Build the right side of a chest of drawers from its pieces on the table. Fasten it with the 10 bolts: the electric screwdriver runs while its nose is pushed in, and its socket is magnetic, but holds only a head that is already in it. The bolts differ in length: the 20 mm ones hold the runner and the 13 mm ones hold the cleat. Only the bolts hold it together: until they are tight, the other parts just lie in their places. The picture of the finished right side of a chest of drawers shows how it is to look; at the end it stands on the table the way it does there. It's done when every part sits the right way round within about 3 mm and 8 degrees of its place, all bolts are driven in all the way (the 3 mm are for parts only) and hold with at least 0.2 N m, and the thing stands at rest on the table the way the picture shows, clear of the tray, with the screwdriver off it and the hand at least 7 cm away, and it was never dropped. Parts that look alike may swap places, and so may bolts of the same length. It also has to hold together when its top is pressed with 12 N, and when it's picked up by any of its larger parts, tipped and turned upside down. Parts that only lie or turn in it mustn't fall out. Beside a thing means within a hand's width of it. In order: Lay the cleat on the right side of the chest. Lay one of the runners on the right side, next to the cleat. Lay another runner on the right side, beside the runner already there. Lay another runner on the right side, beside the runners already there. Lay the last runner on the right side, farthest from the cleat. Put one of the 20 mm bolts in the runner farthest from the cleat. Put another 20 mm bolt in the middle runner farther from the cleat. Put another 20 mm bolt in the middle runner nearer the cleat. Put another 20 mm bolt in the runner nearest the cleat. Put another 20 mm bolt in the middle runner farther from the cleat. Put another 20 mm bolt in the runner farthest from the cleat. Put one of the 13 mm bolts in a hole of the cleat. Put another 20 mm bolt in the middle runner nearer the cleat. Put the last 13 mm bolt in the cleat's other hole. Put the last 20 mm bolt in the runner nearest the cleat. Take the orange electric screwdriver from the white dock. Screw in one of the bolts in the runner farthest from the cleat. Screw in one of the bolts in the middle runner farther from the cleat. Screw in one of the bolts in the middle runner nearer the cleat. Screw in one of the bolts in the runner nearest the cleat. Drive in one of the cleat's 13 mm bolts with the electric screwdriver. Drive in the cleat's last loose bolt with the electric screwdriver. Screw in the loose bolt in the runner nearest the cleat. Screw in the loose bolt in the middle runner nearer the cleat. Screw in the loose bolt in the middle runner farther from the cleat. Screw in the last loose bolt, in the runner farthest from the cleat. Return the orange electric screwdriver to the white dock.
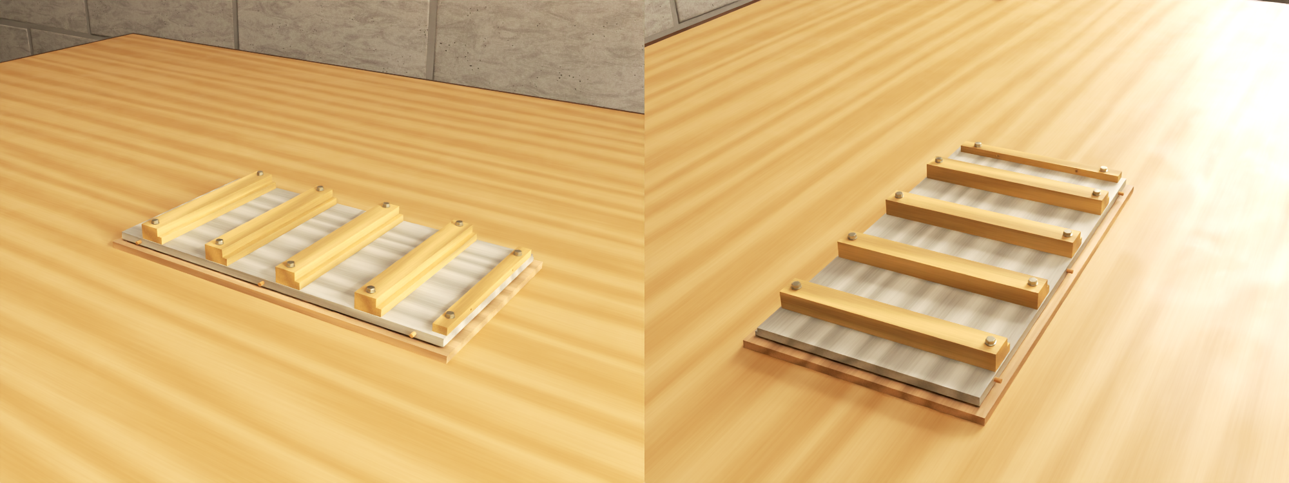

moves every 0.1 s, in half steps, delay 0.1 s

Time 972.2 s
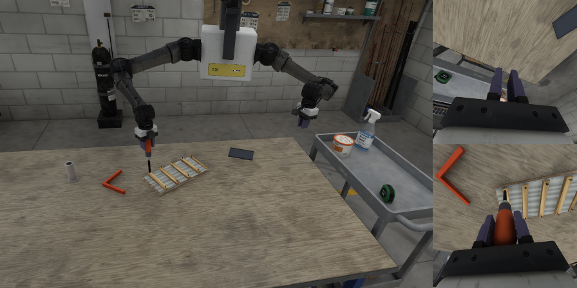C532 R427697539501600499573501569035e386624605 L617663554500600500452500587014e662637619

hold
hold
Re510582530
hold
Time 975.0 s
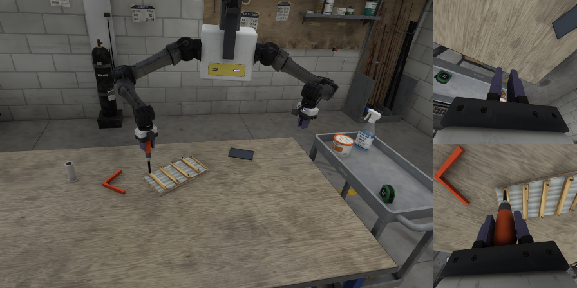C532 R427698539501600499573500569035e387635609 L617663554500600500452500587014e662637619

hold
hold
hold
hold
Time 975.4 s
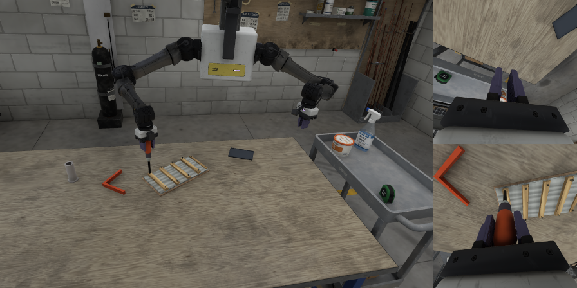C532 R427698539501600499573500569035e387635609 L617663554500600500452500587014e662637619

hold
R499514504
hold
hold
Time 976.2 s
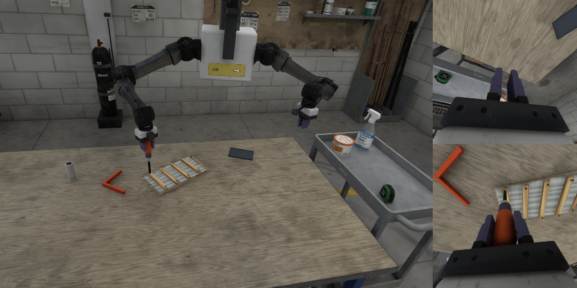C532 R427698539501600499573500569035e387635608 L617663554500600500452500587014e662637619

R498514506
hold
hold
hold
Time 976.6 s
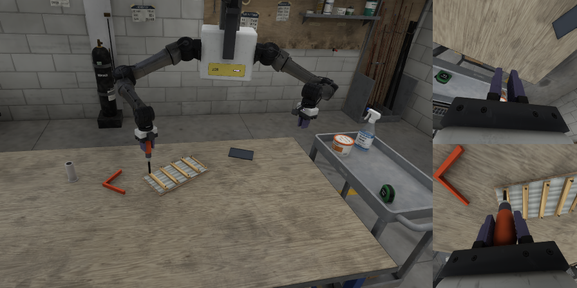C532 R427698539501600499572500569035e387635609 L617663553500600500452500587014e662637619

hold
hold
hold
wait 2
Re524582526
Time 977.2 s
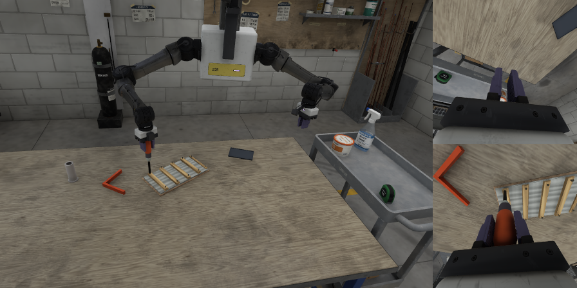C532 R427698539501600499573500569035e387635609 L617663554500600500452500587014e662637619

hold
R498514508
hold
hold
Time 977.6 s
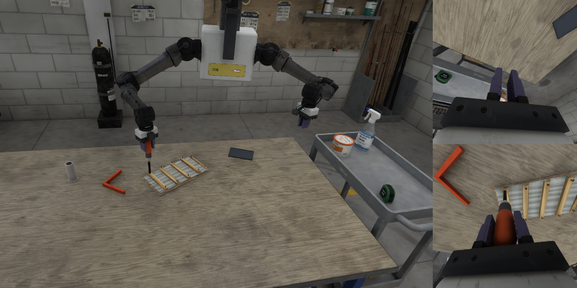C532 R427698539501600499573501569035e390645612 L617663554500600500451500587014e662637619

hold
hold
hold
hold
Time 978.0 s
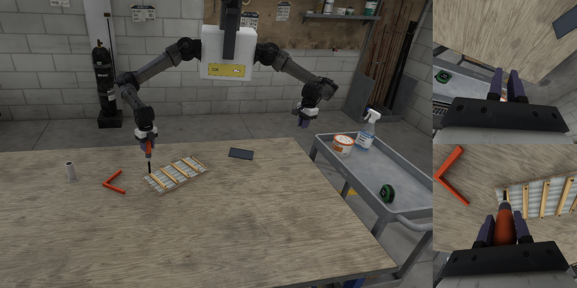C532 R427698539501600499573500569035e390645612 L617663554500600500452500587014e662637619

hold
hold
hold
hold
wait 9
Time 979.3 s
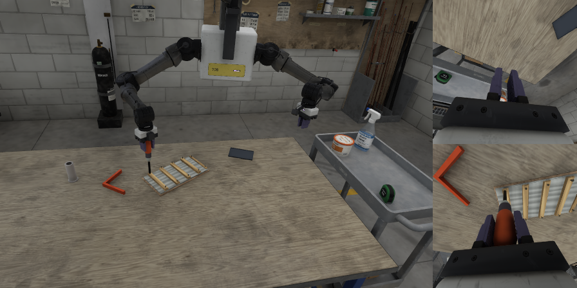C532 R427698539501600499573500569035e390645612 L617663553500600500452500587014e662637619

hold
hold
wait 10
R501510504
R505510506501502504500
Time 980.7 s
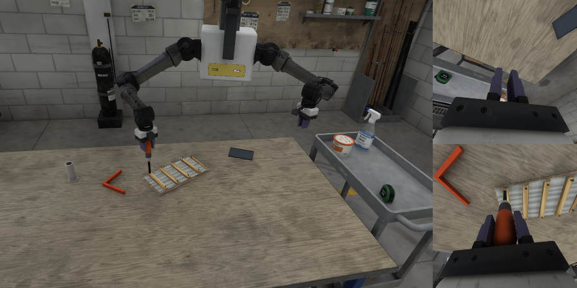C532 R427698539501600499573500569035e390645612 L617663554500600500452500587014e662637619

R512508510495500509500
R516508515490500514500
R521510521487500515500
R522510523485500516500
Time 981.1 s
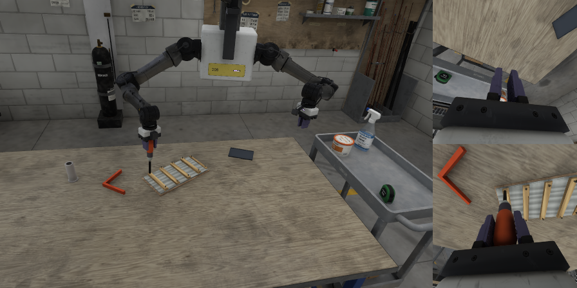C532 R431698541492599492572511568035e389645613 L617663554500600500452500587014e662637619

R522512525485500516500
R522512525485500516500
R522514525485500516500
R521512523487500515500
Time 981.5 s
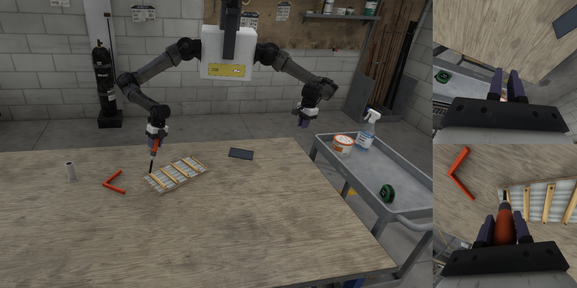C532 R436699546479596479570529566035e389647615 L617663554500600500452500587014e662637619

R516502517490500512500
R511492512496500507500
R504482507500500500500
R503474503504500495500
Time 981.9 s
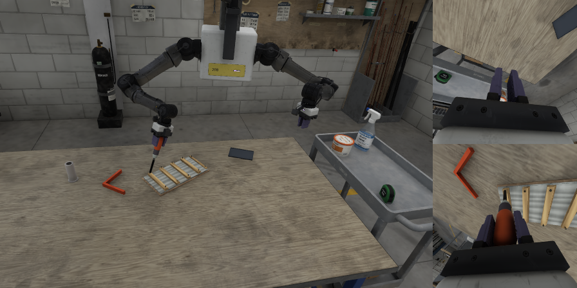C532 R438698549474593475568536564035e390648615 L617663554500600500452500587014e662637619

R500472500510500488500
R501476498515500484500
R499482498518500480500
R501488498518500480500
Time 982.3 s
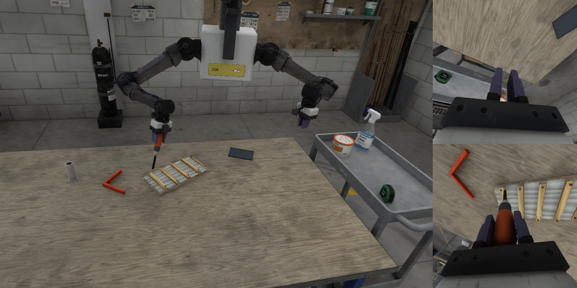C532 R438693549485598485571521567035e389645615 L617663554500600500452500587014e662637619

R501494498518500480500
R499498498516500482500
R498498499513502485500
R498498499509502490500
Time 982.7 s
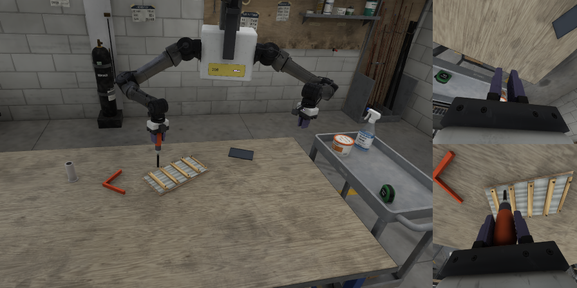C532 R438693549498600497573503568035e388644614 L617663554500600500452500587014e662637619

hold
hold
hold
hold
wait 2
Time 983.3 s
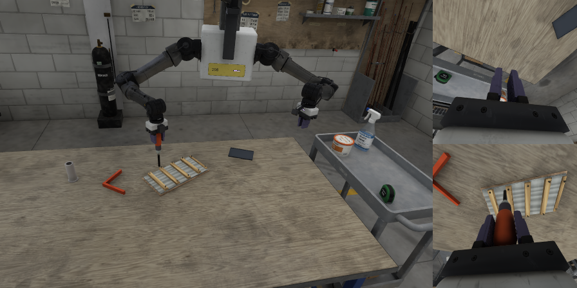C532 R438693549500600499573501568035e388645614 L617663554500600500452500587014e662637619

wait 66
R502500501
R507500506
R509500511
R509500511
R508502509
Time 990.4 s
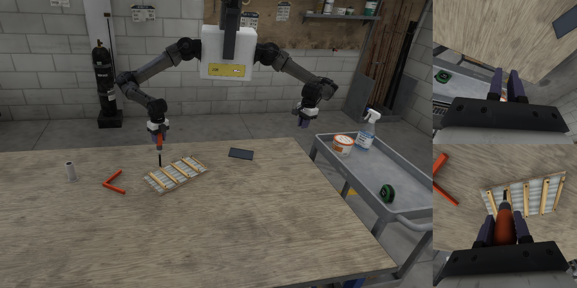C532 R440693551500600499573501568035e388645615 L617663554500600500452500587014e662637619

R505506504
R502508501
R498508499
R498506499
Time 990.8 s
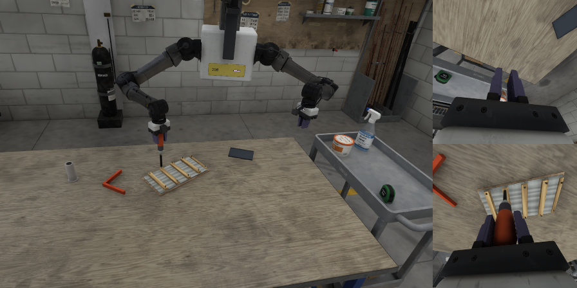C532 R440695551500600499573501568035e389646615 L617663554500600500452500587014e662637619

R500506500
R500508500
R500506500
R500506500
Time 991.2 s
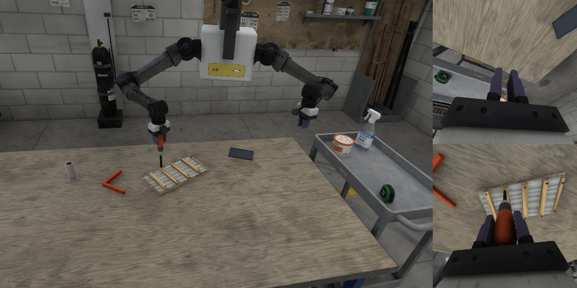C532 R440696551500600499573500568035e389646615 L617663554500600500452500587014e662637619

hold
R501506502
R501508504
R500508506
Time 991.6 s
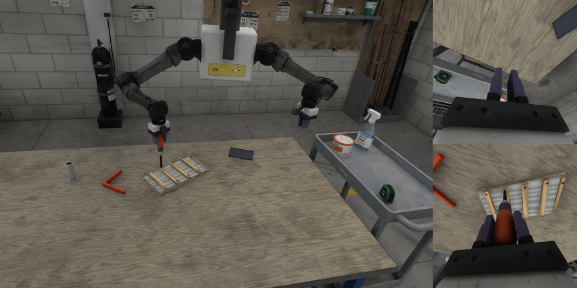C532 R440696551500600499573501568035e389646615 L617663554500600500452500587014e662637619

hold
R501510504
R501510504
R500510506
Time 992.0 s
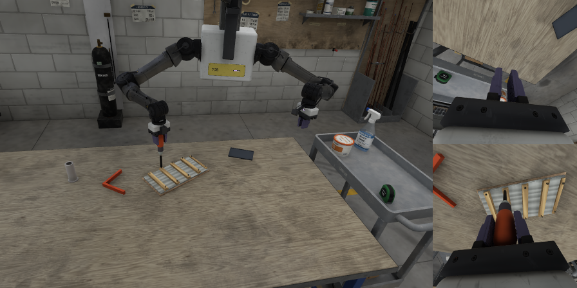C532 R440696551500600498573501568035e389646615 L617663554500600500452500587014e662637619

hold
hold
R501510504
hold
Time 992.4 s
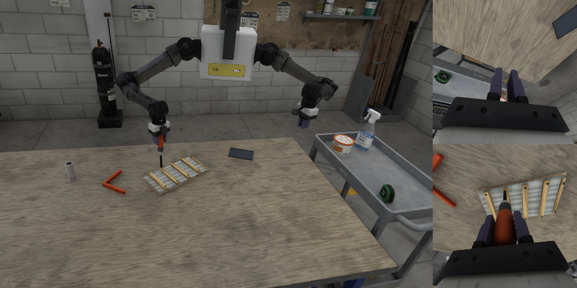C532 R440697552500600498573501568035e389646616 L617663554500600500452500587014e662637619

R501510504
R499510504
hold
hold
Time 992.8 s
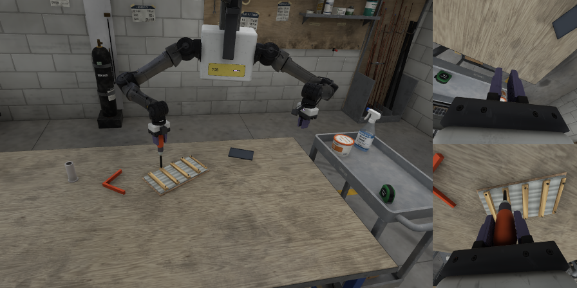C532 R440697551500600498573501568035e389646616 L617663554500600500452500587014e662637619

hold
hold
Re508520507
hold
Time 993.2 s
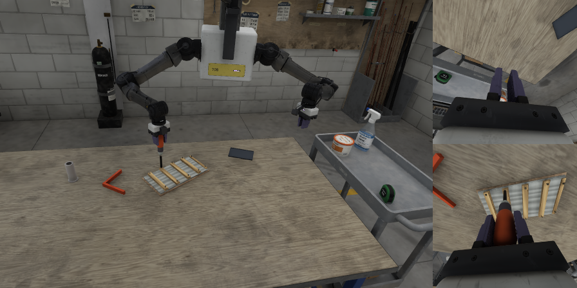C532 R440697551501600498573501568035e389647616 L617663554500600500452500587014e662637619

R501510504
R501510504
hold
hold
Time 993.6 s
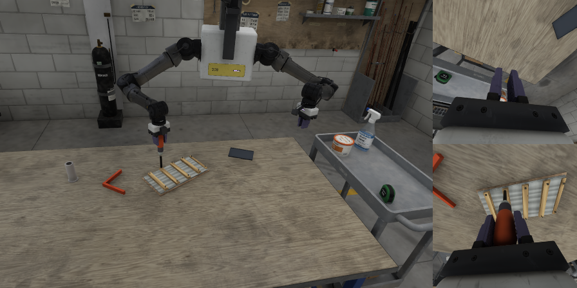C532 R440697551500600498573501568035e390649617 L617663554500600500452500587014e662637619

R501510504
hold
R499512504
hold
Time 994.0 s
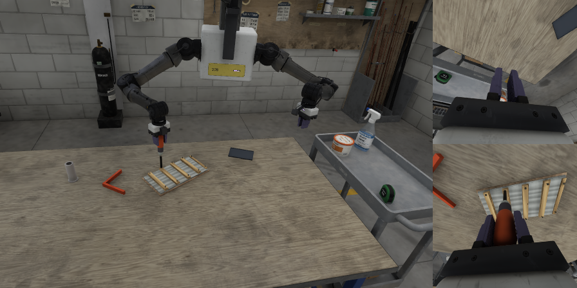C532 R440697551500600498573501568035e390649617 L617663554500600500452500587014e662637619

hold
hold
hold
hold
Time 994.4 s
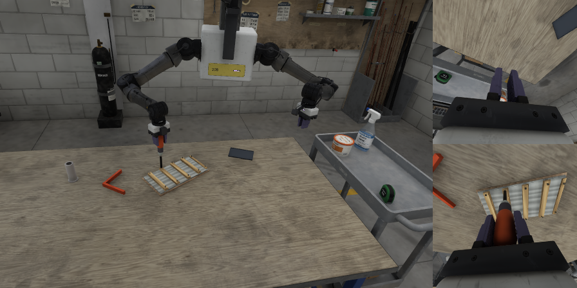C532 R440698551501600498573501568035e390649617 L617663554500600500452500587014e662637619

R501510504
hold
R501512504
hold
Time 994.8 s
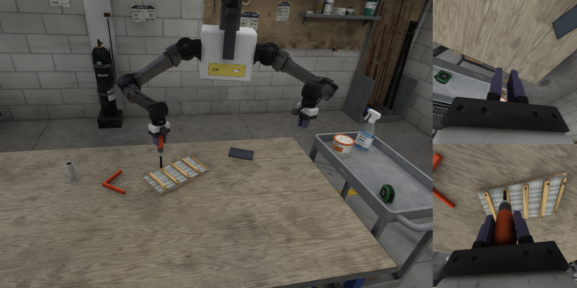C532 R440698551500600498573501568035e390649616 L617663554500600500452500587014e662637619

hold
hold
hold
hold
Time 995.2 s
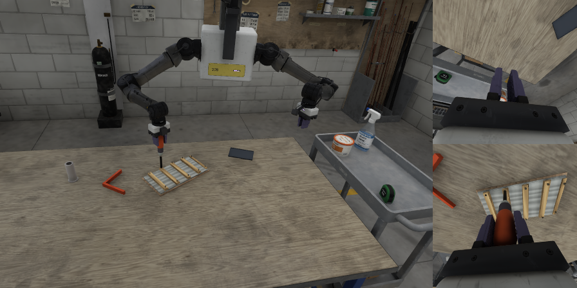C532 R440698551500600498573501568035e390649616 L617663554500600500452500587014e662637619

hold
hold
R500512506
hold
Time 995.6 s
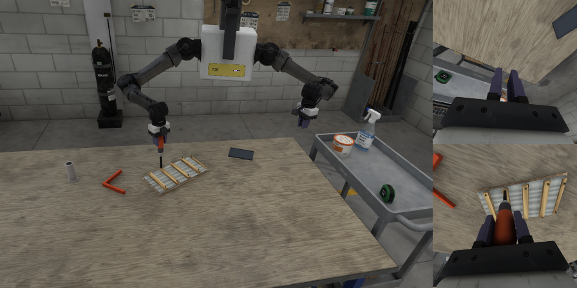C532 R440698551500600498573501568035e390649617 L617663554500600500452500587014e662637619

hold
R501510504
hold
R501512504
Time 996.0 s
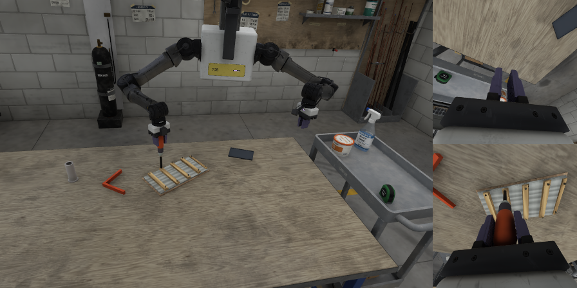C532 R440698551500600498573501568035e390649617 L617663554500600500452500587014e662637619

hold
hold
hold
hold
